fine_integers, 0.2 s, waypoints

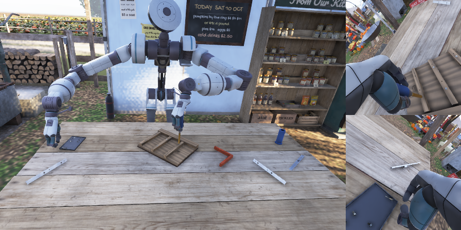R 632 -652 30, -9 0 -100, 100 0 -9, 2, tips 24 42 133, 27 74 135, 9 54 93. L 654 87 166, -3 18 -98, -87 49 11, 22, tips 20 -31 153, 32 -74 154, 9 -72 155. Base. Camera 1712 -74 750, -90 10 -43, 8 100 5
63186,-65174,2999,-21685,-21770,1010,151,2400,4223,13277,2683,7396,13515,868,5432,9313,65403,8750,16617,-15369,26484,2610,2156,2023,-3083,15319,3216,-7384,15421,940,-7175,15466,0,0,0

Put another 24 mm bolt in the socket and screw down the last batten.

63170,-65178,3020,-21681,-21767,1017,114,2391,4302,13273,2681,7405,13512,866,5435,9241,65403,8748,16217,-15370,26488,2604,672,2215,-5980,14506,3043,-5886,14827,875,-6057,14952,-1,0,0
